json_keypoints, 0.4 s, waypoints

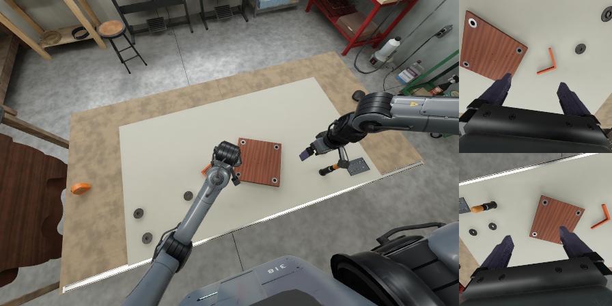R 326 -425 422, 0 1 -100, 0 100 1, 94. L 406 -61 355, 11 3 -99, 10 99 4, 94. Base. Camera 213 -17 1023, 35 -11 -93, -30 -95 0
{"right": {"points": [325.3, -425.6, 541.8, 325.6, -481.9, 421.5, 325.8, -367.9, 422.1]}, "left": {"points": [392.9, -64.1, 474.0, 411.8, -4.5, 356.8, 399.9, -117.8, 352.6]}, "base": [0.0, 0.0, 0.000]}

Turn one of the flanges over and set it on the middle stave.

{"right": {"points": [325.4, -425.4, 541.9, 325.7, -481.8, 421.6, 325.9, -367.8, 422.2]}, "left": {"points": [412.7, -61.7, 458.0, 500.7, -16.5, 369.3, 440.0, -107.2, 336.2]}}
